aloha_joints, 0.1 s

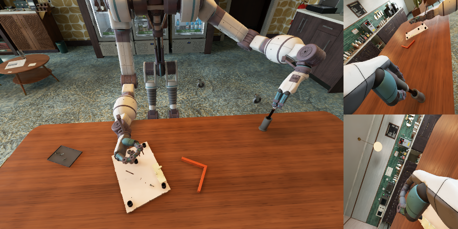R joints 15 2 -3 85 112 -21 -8, 742 -90 915, 50 84 20, 87 -49 -7, 0, tips 24 51 133, 28 65 134, 9 56 79. L joints 0 58 22 94 87 -77 -54, 507 627 964, 2 3 -100, -70 71 1, 16, tips 20 -33 152, 32 -74 154, 8 -65 154. Torso joints 554. Base. Camera 1112 38 1487, -73 3 -68, 5 100 -2
[0.000, 1.018, 0.382, 1.642, 1.518, -1.340, -0.951, 0.14, 0.020, -0.033, 0.152, 0.032, -0.074, 0.154, 0.008, -0.065, 0.154, 0.260, 0.043, -0.044, 1.491, 1.953, -0.374, -0.141, 0.00, 0.024, 0.051, 0.133, 0.028, 0.065, 0.134, 0.009, 0.056, 0.079, 0.554, 0.000, 0.000, 0.000]

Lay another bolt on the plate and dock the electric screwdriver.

[0.000, 0.992, 0.355, 1.620, 1.498, -1.313, -0.980, 0.01, 0.023, -0.062, 0.143, 0.030, -0.051, 0.144, 0.008, -0.060, 0.152, 0.259, 0.043, -0.043, 1.491, 1.953, -0.375, -0.142, 0.00, 0.025, 0.059, 0.129, 0.029, 0.059, 0.130, 0.009, 0.056, 0.079, 0.555, 0.000, 0.000, 0.000]
